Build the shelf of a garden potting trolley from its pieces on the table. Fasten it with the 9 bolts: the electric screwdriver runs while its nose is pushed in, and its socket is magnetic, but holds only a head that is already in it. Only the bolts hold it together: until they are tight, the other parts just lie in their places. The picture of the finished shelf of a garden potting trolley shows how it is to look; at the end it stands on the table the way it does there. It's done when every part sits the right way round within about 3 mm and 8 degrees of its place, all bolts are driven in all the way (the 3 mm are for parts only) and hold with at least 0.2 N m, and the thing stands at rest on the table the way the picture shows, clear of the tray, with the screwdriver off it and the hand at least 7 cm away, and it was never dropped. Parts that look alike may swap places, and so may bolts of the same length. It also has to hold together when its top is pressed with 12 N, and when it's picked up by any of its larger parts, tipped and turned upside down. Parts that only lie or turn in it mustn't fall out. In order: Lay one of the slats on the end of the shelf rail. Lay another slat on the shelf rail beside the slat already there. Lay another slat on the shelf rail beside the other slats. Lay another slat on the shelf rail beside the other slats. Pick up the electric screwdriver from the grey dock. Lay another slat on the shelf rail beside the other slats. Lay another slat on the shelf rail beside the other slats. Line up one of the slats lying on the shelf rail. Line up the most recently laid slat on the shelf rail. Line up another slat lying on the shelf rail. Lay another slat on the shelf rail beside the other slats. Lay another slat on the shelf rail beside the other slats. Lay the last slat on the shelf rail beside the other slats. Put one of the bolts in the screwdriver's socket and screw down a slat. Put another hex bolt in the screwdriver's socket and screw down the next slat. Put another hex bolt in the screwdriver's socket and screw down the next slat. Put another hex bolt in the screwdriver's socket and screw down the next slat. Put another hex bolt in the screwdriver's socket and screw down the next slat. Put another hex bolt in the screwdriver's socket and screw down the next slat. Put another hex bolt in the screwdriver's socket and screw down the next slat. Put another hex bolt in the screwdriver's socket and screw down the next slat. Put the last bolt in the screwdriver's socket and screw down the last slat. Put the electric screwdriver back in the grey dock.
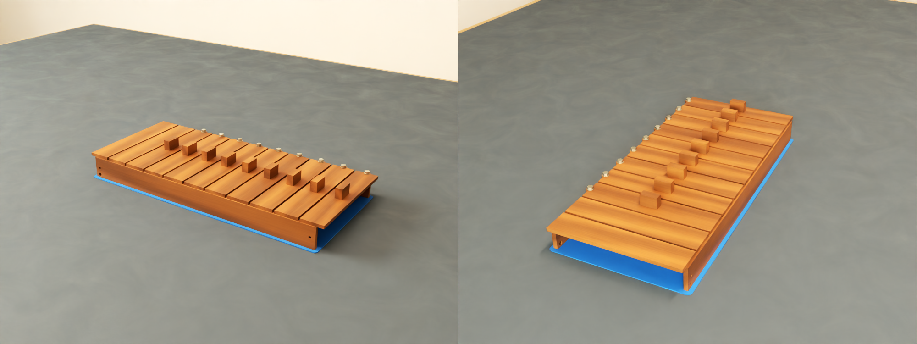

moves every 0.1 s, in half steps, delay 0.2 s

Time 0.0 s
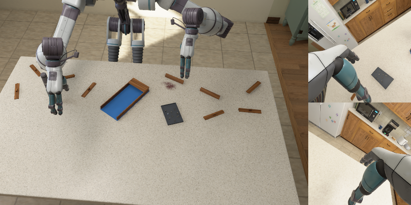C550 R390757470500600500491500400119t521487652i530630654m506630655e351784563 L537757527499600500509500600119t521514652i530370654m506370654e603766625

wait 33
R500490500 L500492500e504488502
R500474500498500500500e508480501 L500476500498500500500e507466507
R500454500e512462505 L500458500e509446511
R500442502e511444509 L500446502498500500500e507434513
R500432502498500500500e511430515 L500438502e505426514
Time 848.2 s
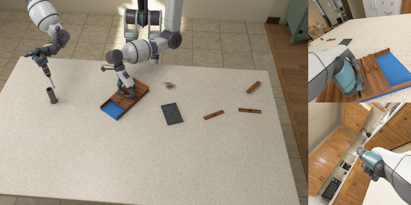C550 R357752520532500405405500468000t571623596i533557570m507545570e310698658 L455833539489598481418502557005t525461633i527428635m509444579e527800637

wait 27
Lt500495498
hold
hold
hold
hold
hold
hold
hold
hold
hold
hold
hold
hold
hold
hold
hold
hold
hold
hold
hold
hold
L500500500
L500498500
hold
L502498500500502500500
hold
L502498500500502500500
L502500500500502500500
L502504500500502500500
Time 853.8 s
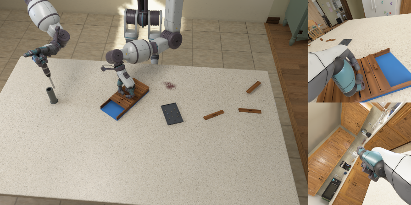C550 R356751520532500405405500468000t571623596i533557570m507545570e310698658 L455832539489598481418502558005t525461633i527428635m509444579e528800636

L500504500
Lt501495499
hold
hold
hold
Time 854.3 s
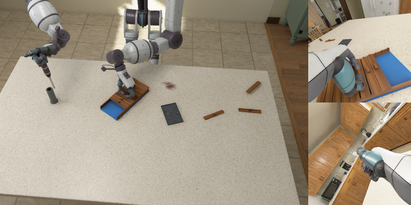C550 R357752520532500405405500468000t571623596i533557570m507545570e310698658 L456833539489598481419502559005t525461633i527428635m509444579e528800637

hold
L500502500
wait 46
Li501505498
Lt500498499i500502499
Lt500501500i500501500
Li500499500
Lt500501500
Lt500501500i500499500
Lt500502500i500498500
Lt500506500i499494499m500500501
Lt500508500i498488500m500501507
Lt500509501i499491500
Lt499503500m500500507
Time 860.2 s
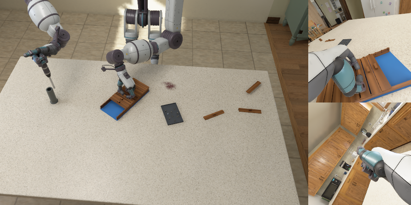C550 R357751520532500405405500468000t571623596i533557570m507545570e310698658 L456833539489598481419502559013t525467633i526423635m509444579e528800637

L500496500t500500501m500500507
L500490502m500501506
L502480504t500498500m500501505
L504470506t500498500e507496493
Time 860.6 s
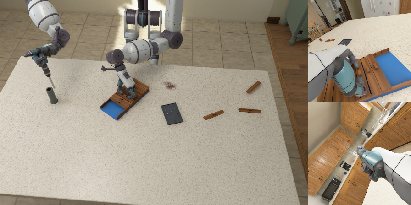C550 R357752520532500405405500468000t571623596i533557570m507545570e310698658 L456832539489598481419502559020t524471633i526415635m509445589e528800637

L505468508t500497500
L504472506
L503484506
hold
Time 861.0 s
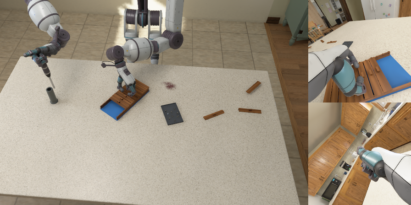C550 R357751520532500405405500468000t571623596i533557570m507545570e310698658 L456826540489598481419502559018t524469634i526415635m509446593e529799636

L500498500
hold
hold
hold
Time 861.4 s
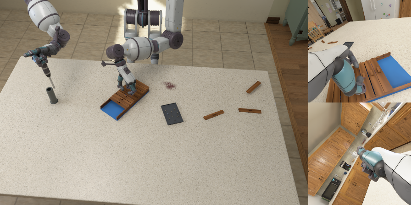C550 R356752520532500405405500468000t571623596i533557570m507545570e310698658 L457825541489598481419502559017t525468634i526415635m509446593e529799636

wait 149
L502490500
L508468497500504500500
L523460492500512498500
L553478487500522496500e573494488
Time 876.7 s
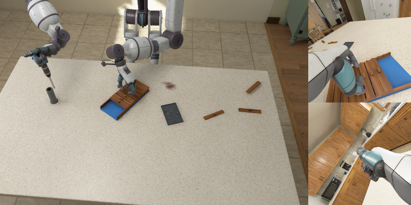C550 R357752520532500405405500468000t571623596i533557570m507545570e310698658 L457824541489598481419502559017t525468634i526415635m509446593e529799635

L579498481502532496500
L586504477502536496500
L586502475500538498500e621478502
L584504477500538498500
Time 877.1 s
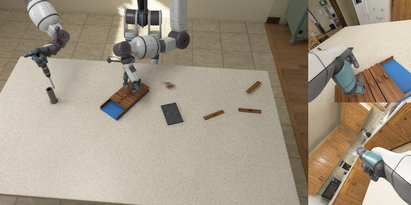C550 R356752521532500405405500468000t571623596i533557570m507545570e310698658 L467819538489598483429504571017t525468634i526415635m509446593e543798633

L585502479500538496500
L583502479500536496500e617460504
L584502475500536498500
L584502475500538498500
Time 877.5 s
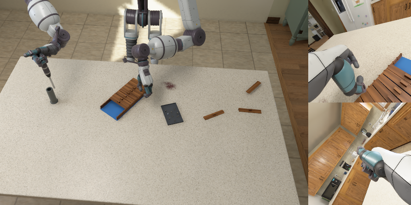C550 R357752520532500405405500468000t571623596i533557570m507545570e310698658 L485819533488598487452506588017t524468634i526415635m509446593e568792634

L584504477500538498500
L584504477502536496500e603434503
L584506477502536496500
L584504477500536498500
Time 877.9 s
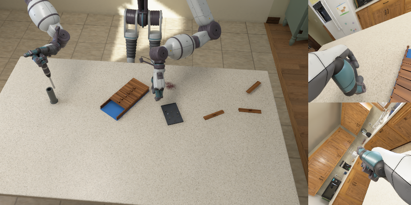C550 R357751520532500405405500468000t571623596i533557570m507545570e310698658 L503820528488599490478507597017t524468634i526415635m509446593e591781635

L585504479500538498500
L587502479500538498500
L584500477502536498500
L584504477502536498500
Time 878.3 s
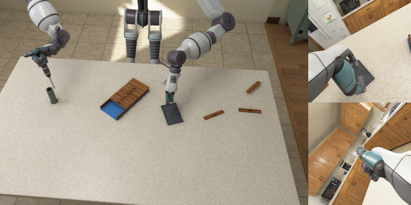C550 R357752520532500405405500468000t571623596i533557570m507545570e310698658 L520821523490599493506508600017t524468634i526415635m509446593e610766635

L584502475500536498500e553420487
L584504477502536498500
L586504477502536498500
L586506477500538498500
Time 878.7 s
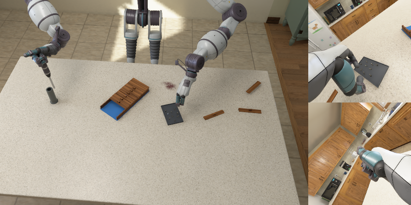C550 R357752520532500405405500468000t571623596i533557570m507545570e310698658 L538821518492600496533507594017t524468634i526415635m509446593e623750634

L586504477500536496500
L586504477502536496500
L582504477502536496500
L582502477502536496500
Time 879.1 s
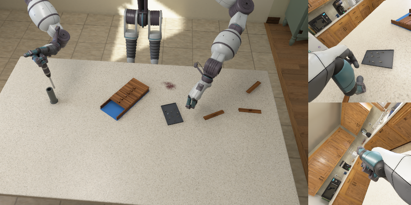C550 R357752520532500405405500468000t571623596i533557570m507545570e310698658 L556822513494600498558505581017t524468634i526415635m509446593e629738631

L582502477502536496500
L582502475500538496500
L576510477500534496500
L561520483502528496500
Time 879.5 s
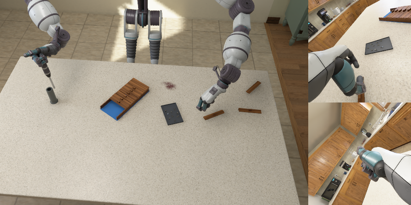C550 R357751520532500405405500468000t571623596i533557570m507545570e310698658 L575823509497600499578503562017t524468634i526415635m509446593e627737627

L541532488502520496500
L520536494
L506532499
hold
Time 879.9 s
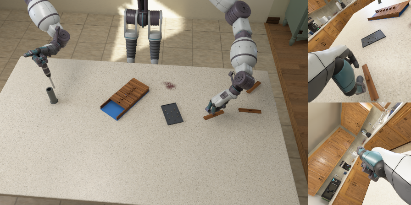C550 R357752520532500405405500468000t571623596i533557570m507545570e310698658 L588827505498600499590502544017t524468634i526415635m509446593e621741620

L500504500500500498500
hold
hold
hold
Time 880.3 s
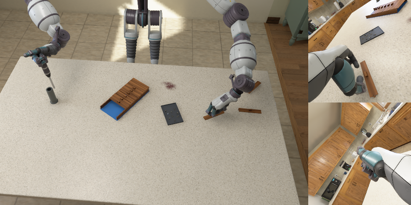C550 R357751520532500405405500468000t571623596i533557570m507545570e310698658 L589831505499600500590501543017t524468634i526415635m509446593e619743619

hold
hold
hold
hold
hold
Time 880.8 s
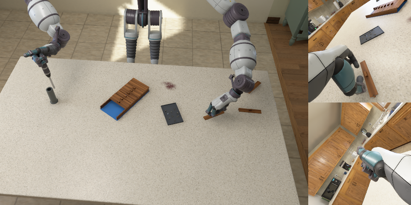C550 R357752520532500405405500468000t571623596i533557570m507545570e310698658 L589831505499600500590501543017t524468634i526415635m509446593e619743619

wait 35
L500500502
L499506506
L495512510
L493522515
L493526515e502504506
L495528510500502500500
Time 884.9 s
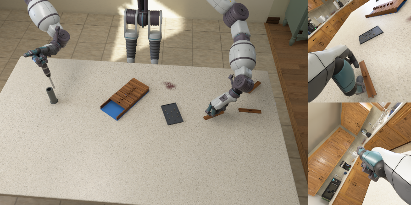C550 R357752520532500405405500468000t571623596i533557570m507545570e310698658 L588832506499600500590501543017t524468634i526415635m509446593e619743620

L498524504
L500516502
hold
hold
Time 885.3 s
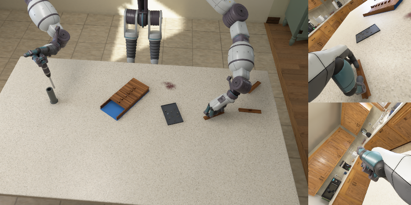C550 R357751520532500405405500468000t571623596i533557570m507545570e310698658 L587838508499600500590501543017t524468634i526415635m509446593e619745620

Li500501500
Lt500497500i500504500
Lt499496500i500505500
Li500505500
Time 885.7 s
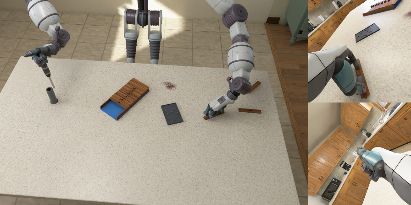C550 R357751520532500405405500468000t571623596i533557570m507545570e310698658 L587839508499600500590501543016t524468634i526416635m509446593e618745620

Lt500497499i501505500
Li500505500
Lt500498500i500505500
Lt500498500i501505500
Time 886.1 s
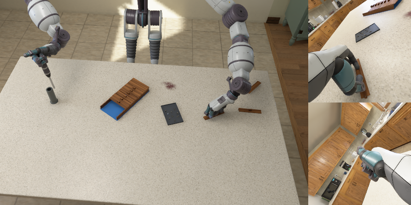C550 R357752520532500405405500468000t571623596i533557570m507545570e310698658 L587839508499600500590501543009t524464633i526422635m509446593e618745620

Lt500497500i501505500
Lt500501500i500501500
Lt500499499i500502499m500500499
Lt501496498i501503497m500501496
Lt501495498i501504497
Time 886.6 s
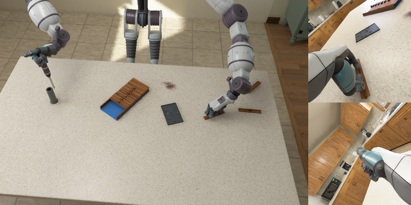C550 R356752520532500405405500468000t571623596i533557570m507545570e310698658 L587839508499600500590501543005t524462633i527427636m509446593e618745620

L500492500t501494498i501506498m500500496
L500478500m500500496
L500458500m500500496
L500442502m500500496
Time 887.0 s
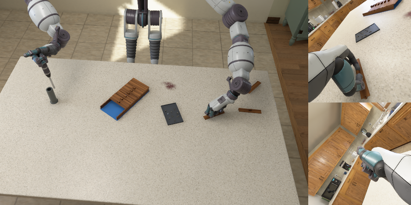C550 R357752520532500405405500468000t571623596i533557570m507545570e310698658 L587838508499600500590501543004t524461633i527427635m509447589e619745620

L500444502m500500496
L500460502m500500496
L500482502m500500496
L502494500m500499497
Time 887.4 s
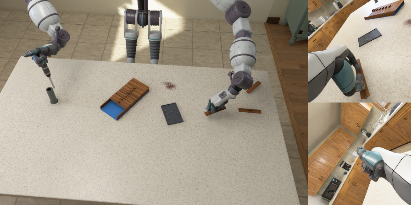C550 R357751520532500405405500468000t571623596i533557570m507545570e310698658 L587827508500600499590501543004t524461633i527428636m509446584e623740622

hold
Lm500498499
hold
hold
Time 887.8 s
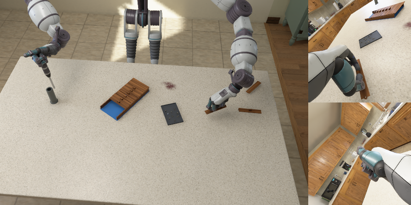C550 R357752520532500405405500468000t571623596i533557570m507545570e310698658 L587825508499600500590501543004t524461633i527428636m509445579e624739623

hold
hold
hold
L500500500
hold
hold
hold
Li501505497
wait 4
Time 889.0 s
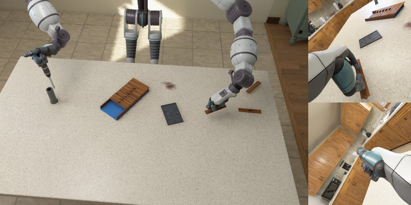C550 R357752520532500405405500468000t571623596i533557570m507545570e310698658 L587825508499600500590501543005t524461633i527428635m509444579e624739623

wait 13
L496500500
L490500501500502500500
L478498502500504500500
L462498503500508500500
L446498505500512500500e493500489
L428498506500514500500
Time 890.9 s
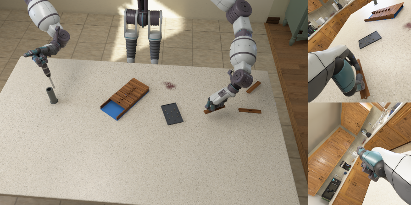C550 R357752520532500405405500468000t571623596i533557570m507545570e310698658 L585825508499600500591501541005t524461633i527428635m509444579e623740622

L414496507500518500500
L405496510500520500500
L399494511500522502500
L395494511500522502500e472512472
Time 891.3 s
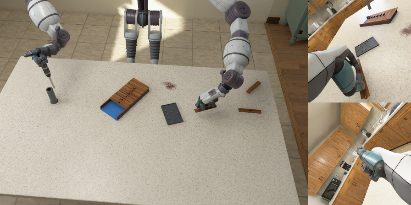C550 R357751520532500405405500468000t571623596i533557570m507545570e310698658 L570824510500600500595500531005t524461633i527428635m509444579e621741619

L395494511500522502500
L396494509500522500500
L396496509500522500500
L396494509500522502500
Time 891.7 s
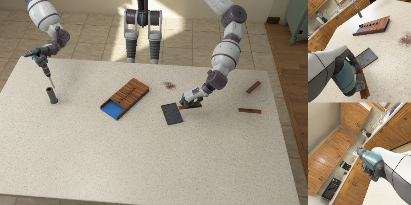C550 R357751520532500405405500468000t571623596i533557570m507545570e310698658 L547823512499600499599501515005t524461633i527428635m509444579e614744613

L397496511500522502500e455512464
L395494511500522502500
L395494511500522500500
L395498513500522500500
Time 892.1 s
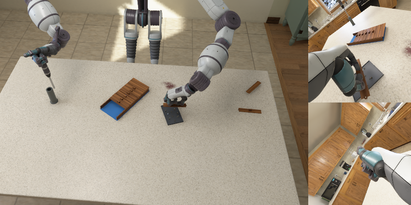C550 R357752520532500405405500468000t571623596i533557570m507545570e310698658 L524823514498600499600502498005t524461633i527428635m509444579e605748606

L395496511498522502500
L397496513500522502500e438508461
L397496513500520500500
L397496511500520500500
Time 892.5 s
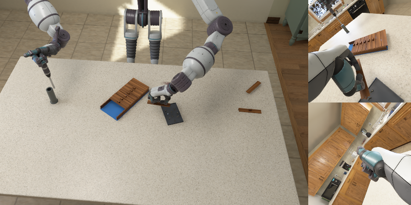C550 R356752520532500405405500468000t571623596i533557570m507545570e310698658 L501821517498600499598502482005t524461633i527428635m509444579e592752598

L397498511500522500500
L396496509498522500500
L396494509498522500500e419500463
L397494511500522500500
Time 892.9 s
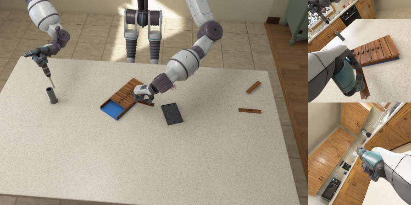C550 R357752520532500405405500468000t571623596i533557570m507545570e310698658 L478821519498600500594502466005t524461633i527428635m509444579e576754589

L397494511500522500500
L397496511498520502500
L407502510498518502500e414492477
L426514508500516500500
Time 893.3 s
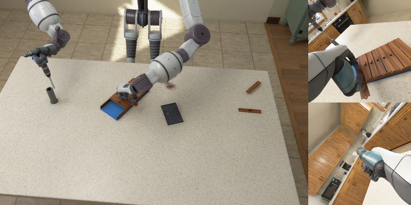C550 R357752520532500405405500468000t571623596i533557570m507545570e310698658 L456820521497600500587502451005t524461633i527428635m509444579e557754582

L452524504498510500500
L478542504500504500500
L496542502
L500526500
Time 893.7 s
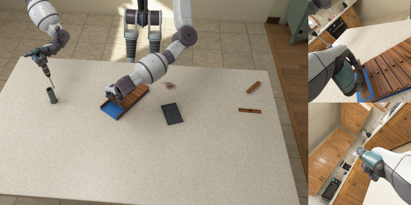C550 R356752520532500405405500468000t571623596i533557570m507545570e310698658 L439823523497600500581503441005t524461633i527428635m509444579e540753578

L500514500498500500500t501495499
L500506500
L500502500
hold
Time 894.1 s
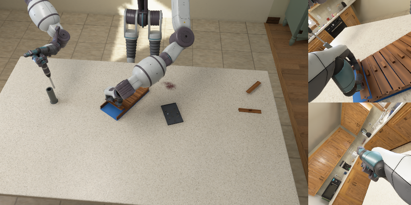C550 R357751520532500405405500468000t571623596i533557570m507545570e310698658 L438829523497600500580503440005t524461633i527428635m509444579e537755579

hold
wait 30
Lt500494498
hold
hold
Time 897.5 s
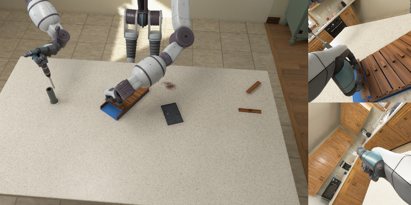C550 R357752520532500405405500468000t571623596i533557570m507545570e310698658 L438830523497600499580502440005t525461633i527428635m509444579e537755580

hold
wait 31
L502502498500502498500
L506502496498504498500
L506504498
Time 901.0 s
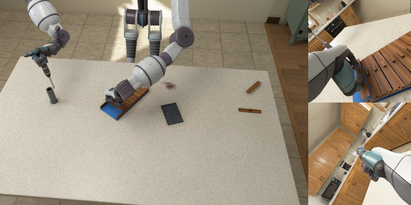C550 R357752520532500405405500468000t571623596i533557570m507545570e310698658 L438830523497600499580502440005t524461633i527428635m509444579e537755580

L504506500500502498500t501495498
L502506500
L500504500
L500506500
